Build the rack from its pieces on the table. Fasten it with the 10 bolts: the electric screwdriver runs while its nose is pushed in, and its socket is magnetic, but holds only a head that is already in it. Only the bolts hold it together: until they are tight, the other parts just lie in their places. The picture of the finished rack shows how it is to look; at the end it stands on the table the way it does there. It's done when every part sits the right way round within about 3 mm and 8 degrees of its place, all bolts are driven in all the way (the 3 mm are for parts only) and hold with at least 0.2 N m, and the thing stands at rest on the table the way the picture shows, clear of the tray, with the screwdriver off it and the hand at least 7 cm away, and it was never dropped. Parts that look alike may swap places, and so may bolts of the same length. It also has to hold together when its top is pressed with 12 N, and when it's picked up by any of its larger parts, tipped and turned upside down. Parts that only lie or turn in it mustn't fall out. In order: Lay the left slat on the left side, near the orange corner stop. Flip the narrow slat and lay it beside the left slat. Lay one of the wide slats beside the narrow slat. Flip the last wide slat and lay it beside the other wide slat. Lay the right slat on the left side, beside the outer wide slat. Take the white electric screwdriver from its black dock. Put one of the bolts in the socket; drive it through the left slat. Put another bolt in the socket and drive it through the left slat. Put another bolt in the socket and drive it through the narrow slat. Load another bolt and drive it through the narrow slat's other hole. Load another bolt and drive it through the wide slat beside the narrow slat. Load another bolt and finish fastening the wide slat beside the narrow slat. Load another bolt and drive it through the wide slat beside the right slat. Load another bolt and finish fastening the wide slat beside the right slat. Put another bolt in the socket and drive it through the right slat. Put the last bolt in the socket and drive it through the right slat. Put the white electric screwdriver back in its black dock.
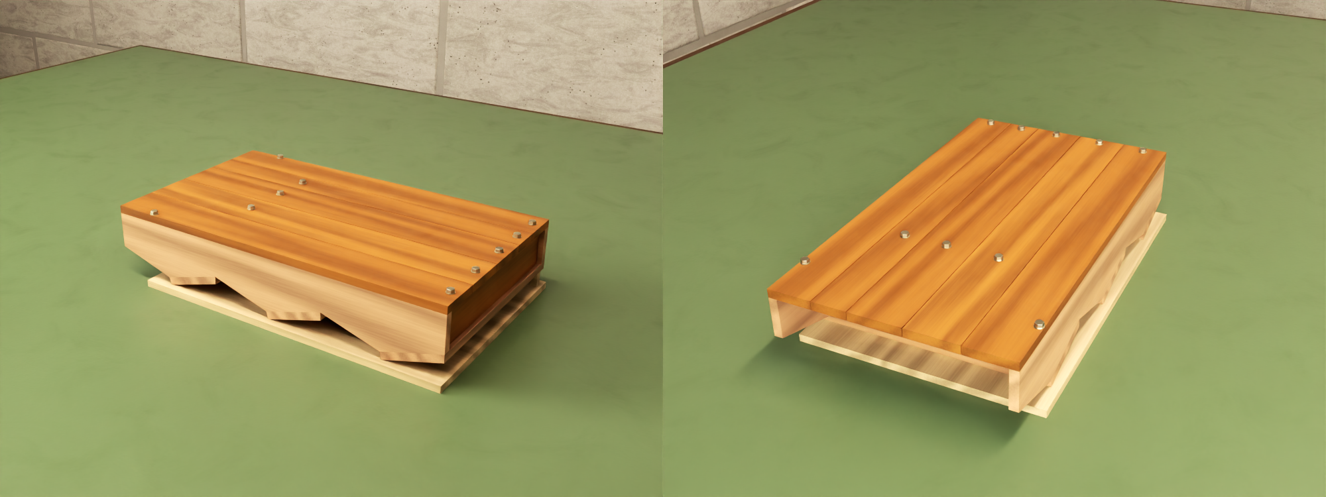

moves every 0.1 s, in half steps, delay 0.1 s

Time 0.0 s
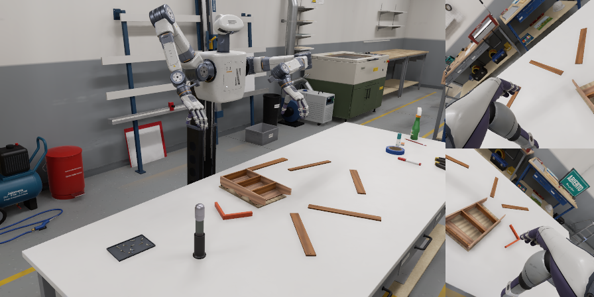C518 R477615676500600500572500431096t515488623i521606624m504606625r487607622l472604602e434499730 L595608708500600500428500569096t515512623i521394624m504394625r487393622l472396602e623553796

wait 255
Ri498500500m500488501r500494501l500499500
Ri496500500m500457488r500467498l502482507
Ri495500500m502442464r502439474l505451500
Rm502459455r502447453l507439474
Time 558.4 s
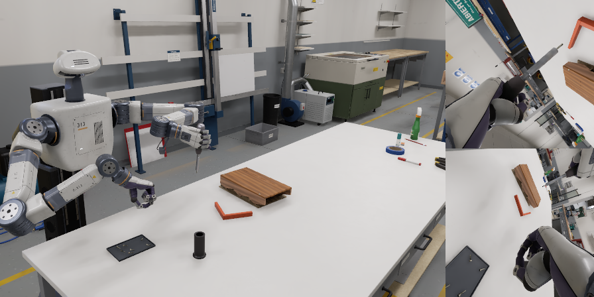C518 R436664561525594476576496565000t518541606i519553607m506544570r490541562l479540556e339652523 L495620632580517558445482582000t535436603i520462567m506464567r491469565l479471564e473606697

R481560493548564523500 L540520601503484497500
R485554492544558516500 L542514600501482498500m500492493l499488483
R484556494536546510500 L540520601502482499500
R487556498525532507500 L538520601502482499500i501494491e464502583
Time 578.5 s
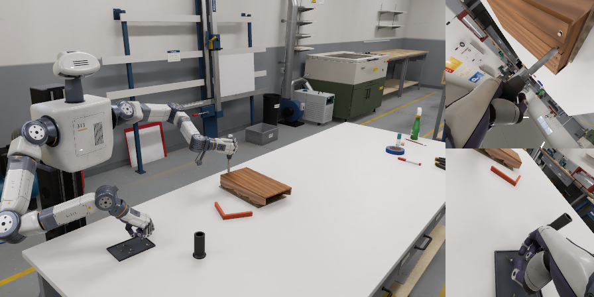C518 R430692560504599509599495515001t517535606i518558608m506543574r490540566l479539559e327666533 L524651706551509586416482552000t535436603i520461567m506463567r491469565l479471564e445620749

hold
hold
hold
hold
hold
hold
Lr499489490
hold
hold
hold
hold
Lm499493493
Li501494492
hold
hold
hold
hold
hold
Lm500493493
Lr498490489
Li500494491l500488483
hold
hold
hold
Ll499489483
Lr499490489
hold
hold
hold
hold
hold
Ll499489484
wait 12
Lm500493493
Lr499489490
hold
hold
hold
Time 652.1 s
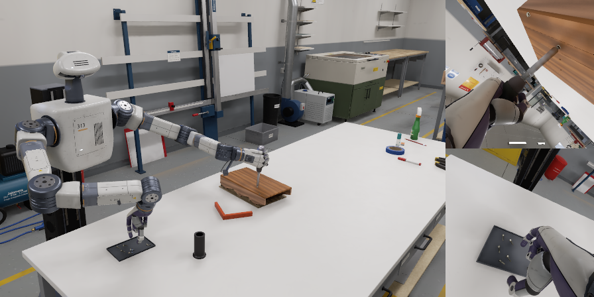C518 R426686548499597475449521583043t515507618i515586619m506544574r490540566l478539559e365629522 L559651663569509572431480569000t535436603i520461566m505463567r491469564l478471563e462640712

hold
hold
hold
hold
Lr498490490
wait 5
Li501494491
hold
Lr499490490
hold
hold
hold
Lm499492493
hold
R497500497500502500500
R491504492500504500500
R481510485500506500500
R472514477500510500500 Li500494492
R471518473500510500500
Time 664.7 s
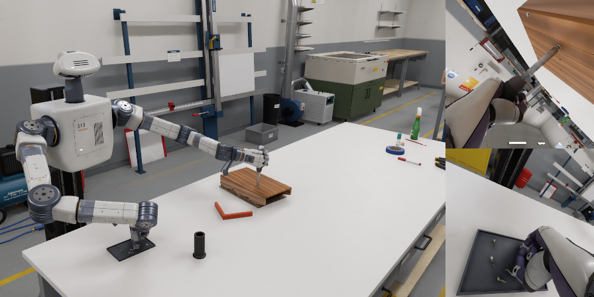C518 R424699555490599502468495594000t518541604i519554606m507544569r491540561l479539555e362640524 L559651663569509572431480569000t535436603i520461566m505463567r491469565l478471563e462640712

Rt500499502i500500501m500500497l500500498
Rr499501499l500501499
Rt500498502i500501501m500501500r499502500l500501500
Rm500500502r499501502l500501502
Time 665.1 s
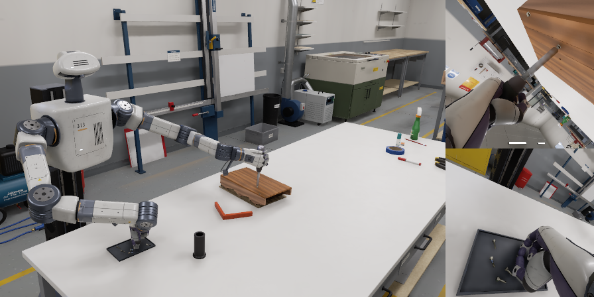C518 R424699556490599502468495594000t518541604i519554606m507544566r490540559l479540553e362640524 L559651663569509572431480569000t535436603i520461566m505463567r491469565l478471563e462640712

R499504498t500500501i500499500m500500503r500500502l500500502
Rm500500501r500500501l500500501
Ri500498499
Rt499501500 Li500495491
Rr500500499
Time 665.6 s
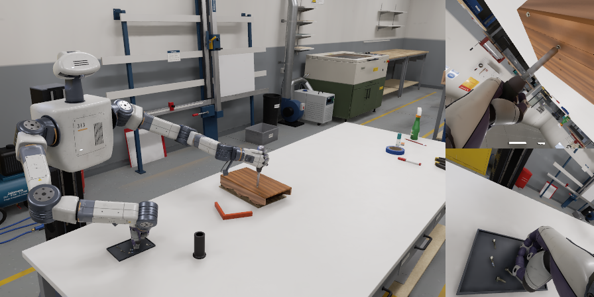C518 R424699555490599502468495594000t518541604i519554606m507544568r490541561l478540555e362640524 L559651663569509572431480569000t535436603i520461566m505463567r491469565l478471563e462640712

hold
Rl500500499
Rt500501500i501497499m500500499r500501499e491564532
Rt500502500i501496499m500500498r500501498l500501498
Rt500503499m500500497r500501498
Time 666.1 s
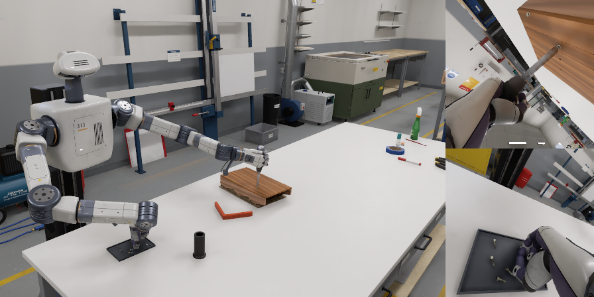C518 R424699555490600502467495594000t518541605i519554606m507544567r490541560l478540554e362643526 L559651663569509572431480569000t535436603i520461566m505463567r491469565l478471563e462640712

Ri500496498r500501498l501501498
Rm500501498r500501498
Rt501502500l500500499 L499494498
R498500501i501497499m500501499 L499488498l500488484
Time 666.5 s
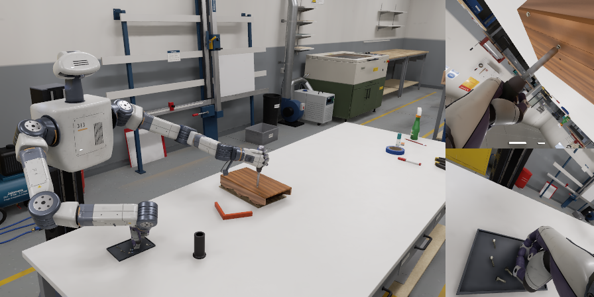C518 R424699555490600502468495594000t517541605i519554606m507545564r490543557l479542552e361647528 L559651663569509572431480569000t535436603i520461566m505463567r491469565l478471563e462640712

R500496500t501501500 L497476497
R499490498i500499499 L491466492498504501500
R499478498t500501500m500499501r500500501l501500501 L480454481498508501500
R498466501i500498499m500499502r500499502 L468450470496514501500
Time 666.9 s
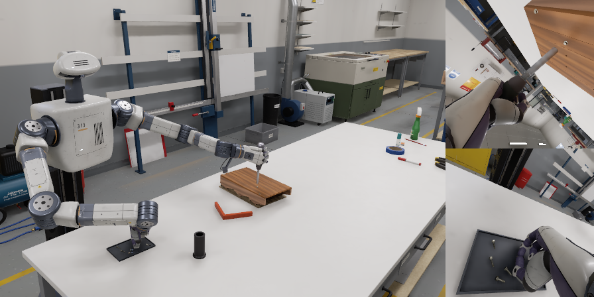C518 R424698555490599502468495594000t518540605i519554607m507545563r490543556l478541551e361647528 L558646662570509571432480570000t535436603i520461566m505463567r491469565l479470563e462638712

R500456500501500496500 L452446451496518501500l499489484
R501452498502500491500l500499501 L443444440496524501500
R501448496504502486500m500500501 L434444432496526501500
R498446494506502479500 L432442430494528502500
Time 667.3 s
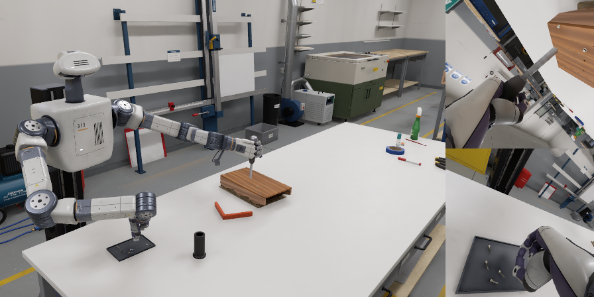C518 R425689555494600502467496594000t518540605i519554607m507544565r490542558l478541553e360645526 L549636652579511560442482579000t535436603i520461566m505463567r491469565l479470563e463636714

R498446494509500472500 L431442428495528504500
R498448494509500468500 L435440427495528504500e511482488
R501450496511500466500e454492478 L437442427497528503500
R500452494511500466500 L437440427497528503500r499490489
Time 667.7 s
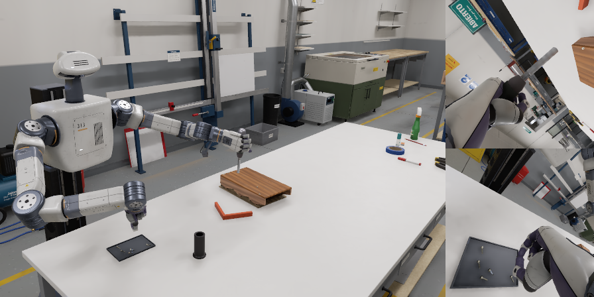C518 R425679554513599508467496594000t518540605i519554607m507544566r490542558l478540553e353643522 L536625637589513544459483590000t535436603i520461566m505463567r491469565l479470563e464634713

R500452494511500466500 L437442427497528503500
R500452492511502468500 L436442425495528504500i501494492
R502452493513502465500 L435446425495530504500
R502452493511500466500 L435448425495530504500l499489485
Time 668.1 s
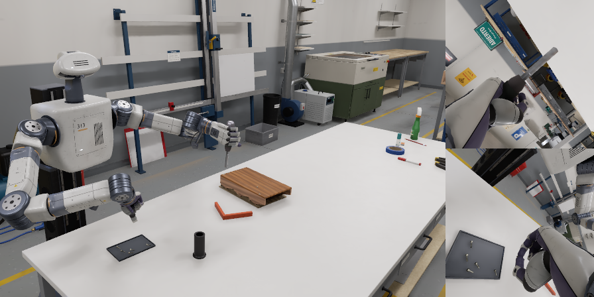C518 R426669553535593515467497594000t518540605i519554607m507544566r490542558l478540553e344643519 L524614621595515525477485596000t535436603i520461566m505463567r491469564l479470563e467631708

R505456496511500466500 L434456423497530503500
R508458498511500466500 L435464421497530503500i500494492
R515464500511502466500t500502500 L435476419497532503500r498490490e509490458
R520468503511500466500 L432484418495532504500
